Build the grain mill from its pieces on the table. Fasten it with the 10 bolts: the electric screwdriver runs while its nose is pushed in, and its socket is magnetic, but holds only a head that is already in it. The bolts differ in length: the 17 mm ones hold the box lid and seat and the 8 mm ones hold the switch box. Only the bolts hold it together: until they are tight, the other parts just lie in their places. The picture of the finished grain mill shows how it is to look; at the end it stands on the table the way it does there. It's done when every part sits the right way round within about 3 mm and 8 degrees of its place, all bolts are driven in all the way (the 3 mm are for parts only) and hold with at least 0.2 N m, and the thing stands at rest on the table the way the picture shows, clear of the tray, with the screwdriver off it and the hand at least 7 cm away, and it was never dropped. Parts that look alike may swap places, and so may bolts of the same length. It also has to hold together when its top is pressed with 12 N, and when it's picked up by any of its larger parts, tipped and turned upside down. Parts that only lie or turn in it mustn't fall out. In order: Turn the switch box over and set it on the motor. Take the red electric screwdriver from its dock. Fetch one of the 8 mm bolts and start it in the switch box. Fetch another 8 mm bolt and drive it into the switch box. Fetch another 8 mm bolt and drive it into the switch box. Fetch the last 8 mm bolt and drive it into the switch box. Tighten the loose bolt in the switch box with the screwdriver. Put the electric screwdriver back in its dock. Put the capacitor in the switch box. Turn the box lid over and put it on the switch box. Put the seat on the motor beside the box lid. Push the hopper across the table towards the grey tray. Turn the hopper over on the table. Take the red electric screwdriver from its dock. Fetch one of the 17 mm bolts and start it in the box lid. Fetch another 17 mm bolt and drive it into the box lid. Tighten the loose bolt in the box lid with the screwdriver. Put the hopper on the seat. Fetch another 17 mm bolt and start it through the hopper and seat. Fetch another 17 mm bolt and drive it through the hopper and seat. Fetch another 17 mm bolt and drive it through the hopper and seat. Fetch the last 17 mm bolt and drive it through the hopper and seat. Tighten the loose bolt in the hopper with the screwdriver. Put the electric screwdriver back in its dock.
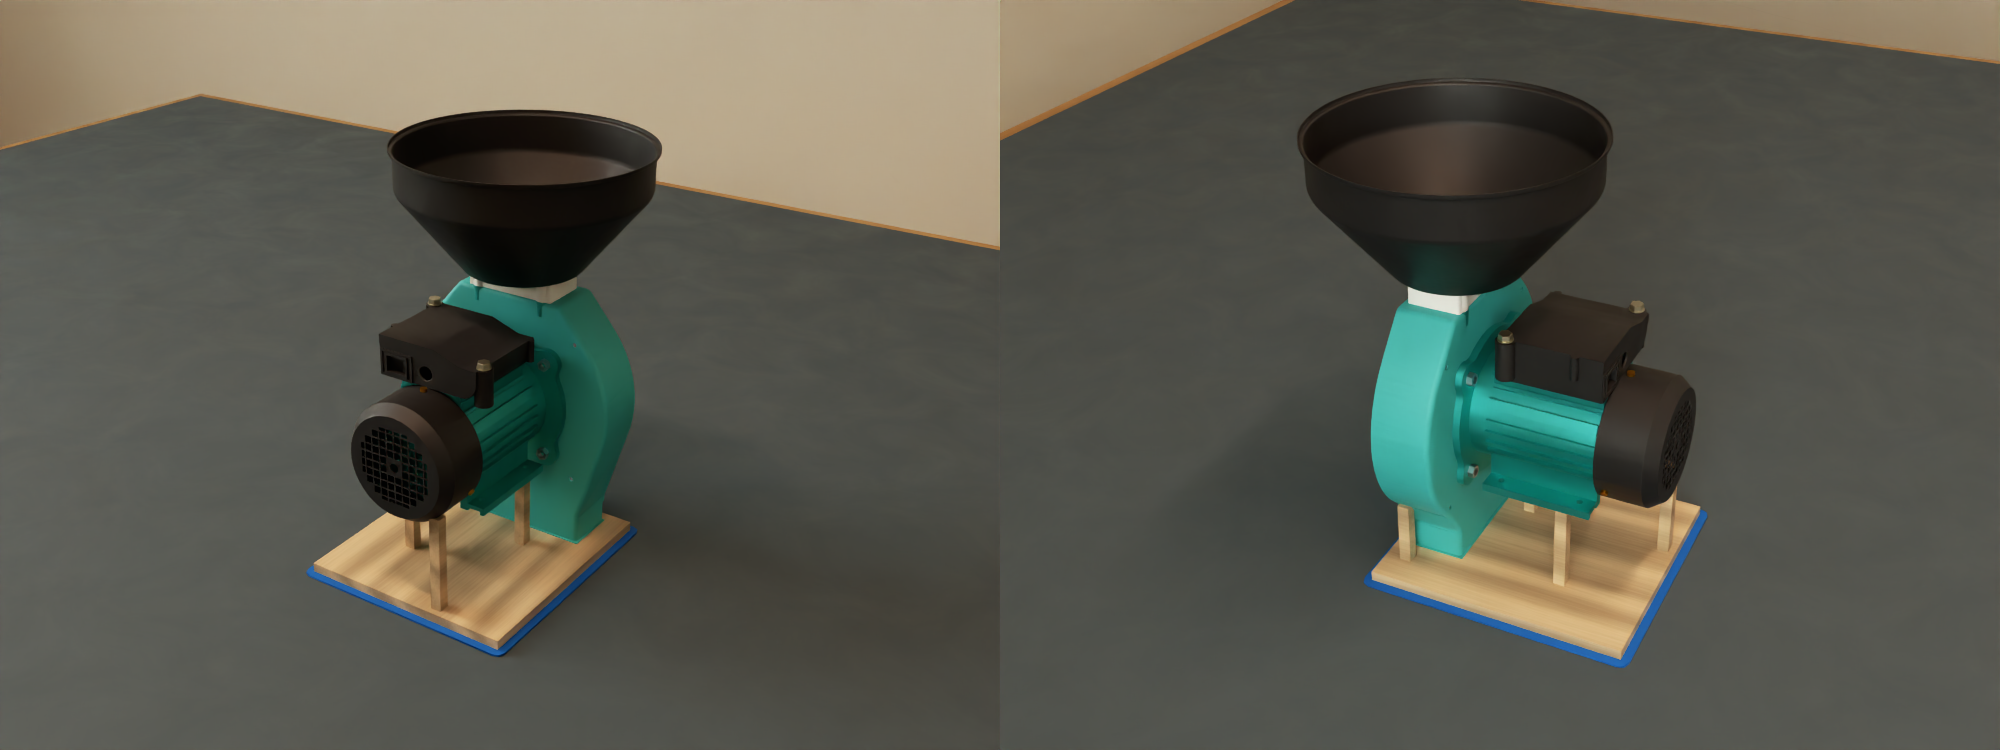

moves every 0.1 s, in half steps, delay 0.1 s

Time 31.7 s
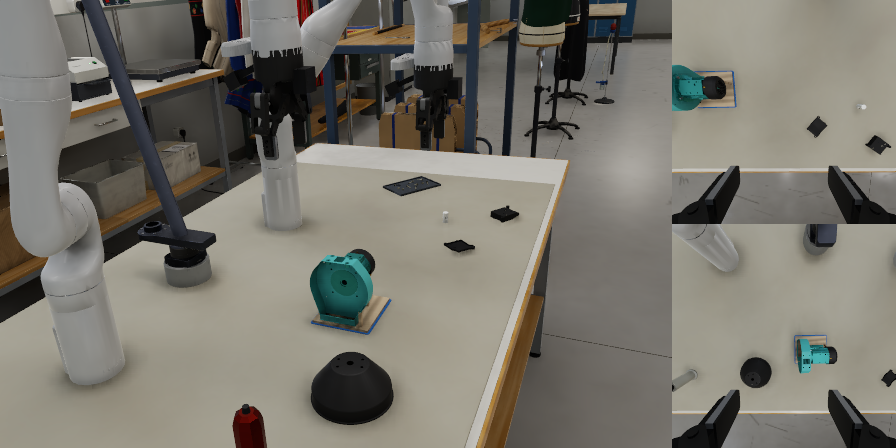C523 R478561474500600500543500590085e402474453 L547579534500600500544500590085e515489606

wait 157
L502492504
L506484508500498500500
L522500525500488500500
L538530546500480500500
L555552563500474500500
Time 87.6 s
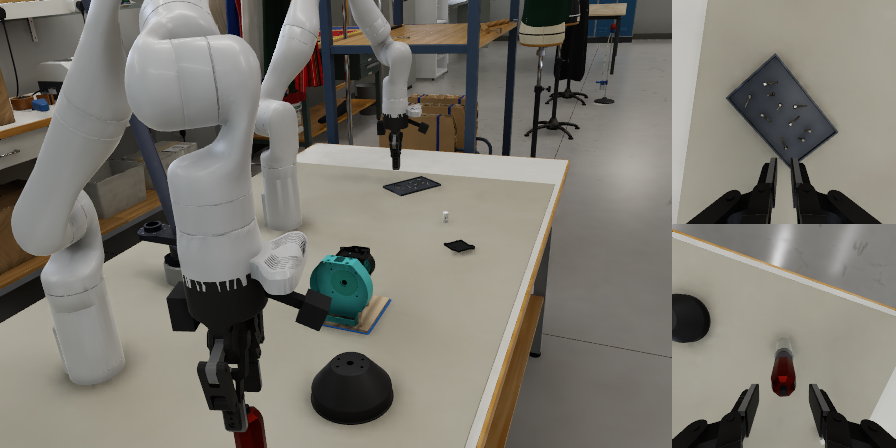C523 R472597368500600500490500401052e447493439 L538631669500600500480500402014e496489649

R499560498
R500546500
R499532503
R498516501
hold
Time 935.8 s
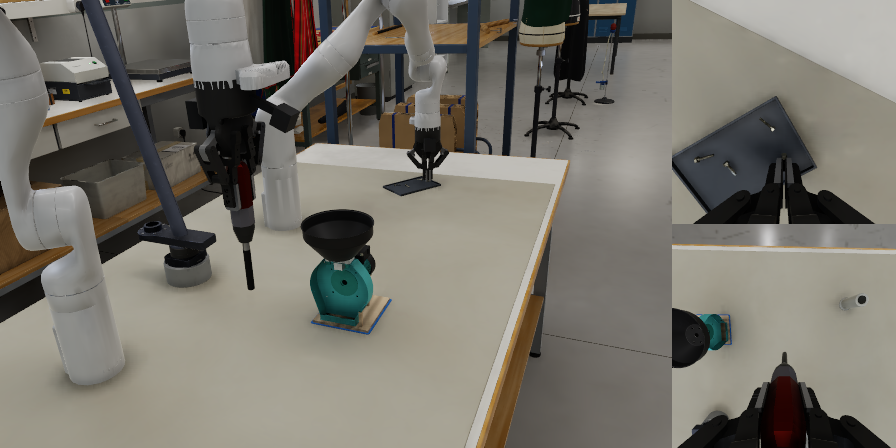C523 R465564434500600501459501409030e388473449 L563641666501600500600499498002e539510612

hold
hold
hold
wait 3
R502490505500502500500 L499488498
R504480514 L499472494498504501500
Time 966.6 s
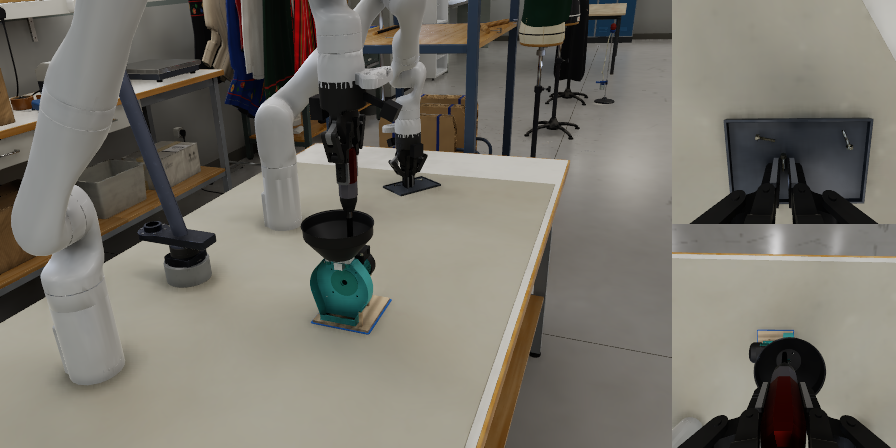C523 R502575484500600501459501409030e436487439 L549645662500600500588500547008e539510609

hold
hold
hold
L501500497
hold
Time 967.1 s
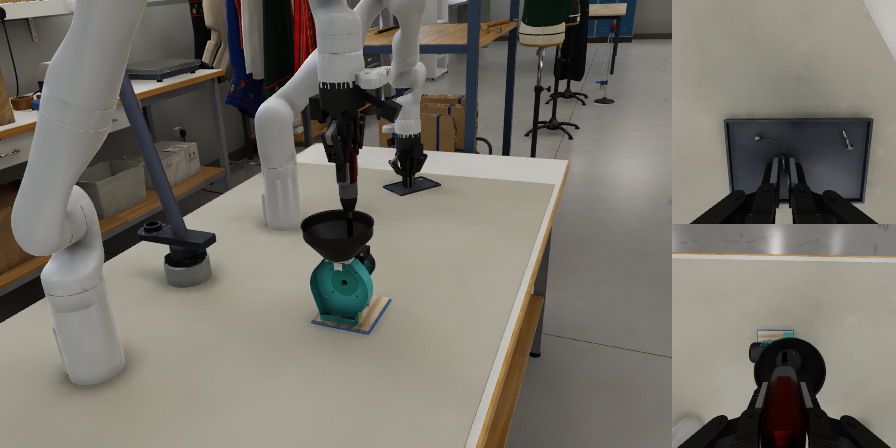C523 R502575484500600501459501409030e436487439 L549645662500600500588500547008e539510609

L502498499
hold
L500500500
L500502500
L500504500
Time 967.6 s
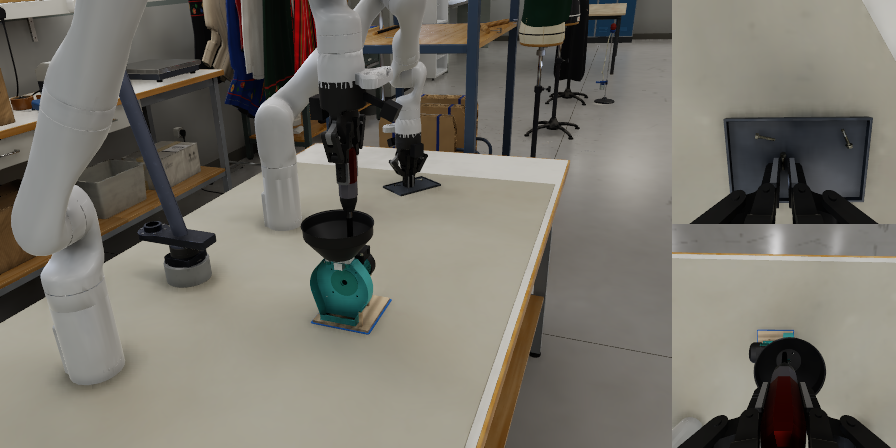C523 R502575484500600501459501409030e436487439 L549645662500600500588500547008e539510609

hold
hold
hold
hold
hold
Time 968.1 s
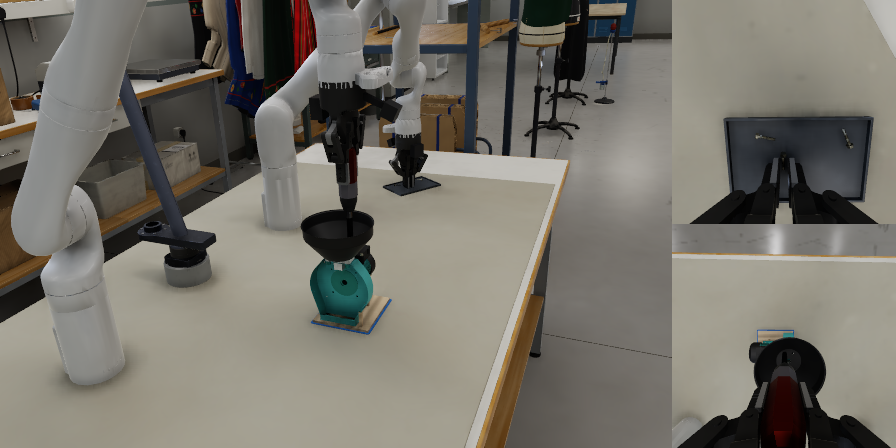C523 R502575484500600501459501409030e436487439 L549645662500600500588500547008e539510609

hold
hold
hold
hold
hold
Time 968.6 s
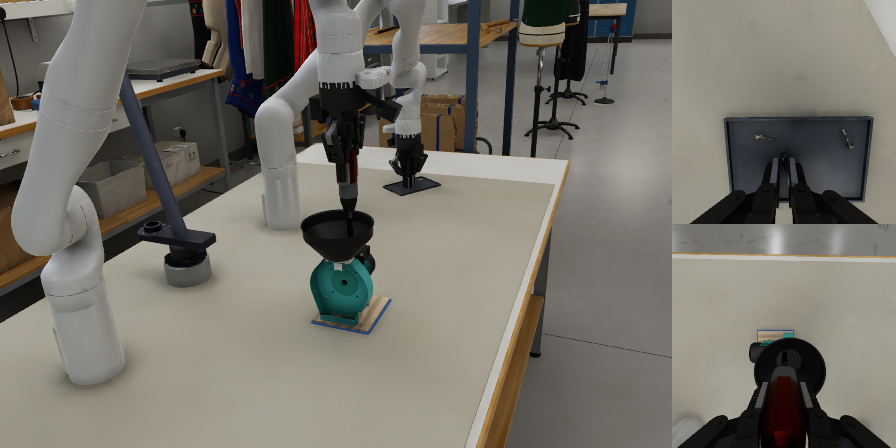C523 R502575484500600501459501409030e436487439 L549645662500600500588500547008e539510609

hold
L500502500500500500495
R500502500
R500504500
R501506502
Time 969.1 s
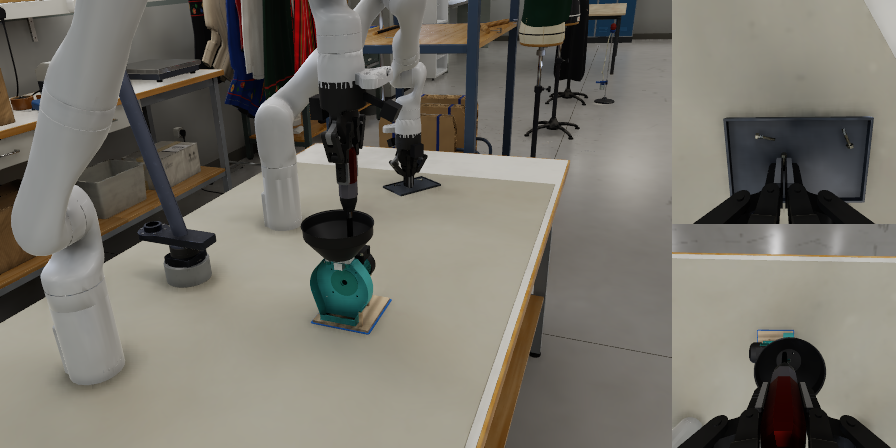C523 R502575484500600501459501409030e436487440 L549645662500600500588500547002e539510609

R500510500
R500512500
R500512500
hold
R500510500
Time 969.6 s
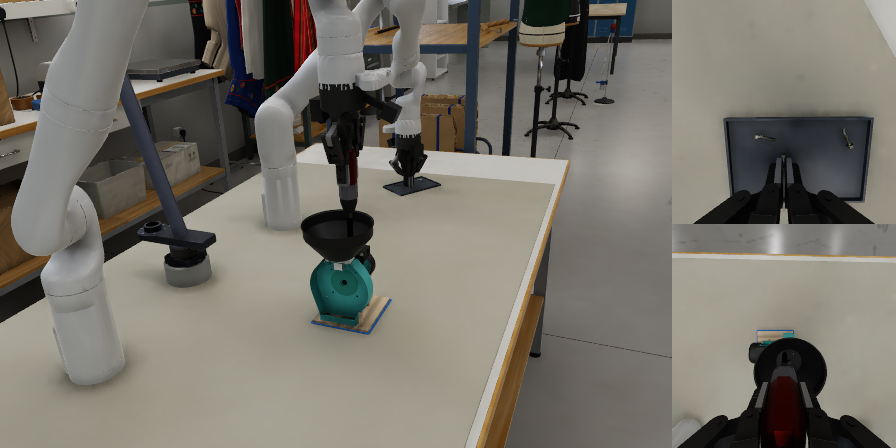C523 R502576484500600500459500409030e437487440 L549645662500600500588500547002e539510609

L498488501
L499474503
L503468501
L502474499
R499502498 L502484499
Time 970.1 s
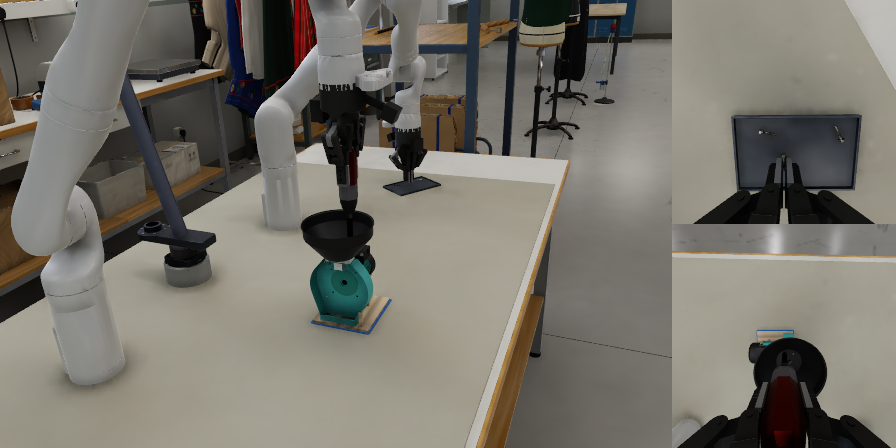C523 R502576484500600500459500409030e437487440 L549640662500600500588500547002e537508607

R499494498
R499494498
hold
hold
hold
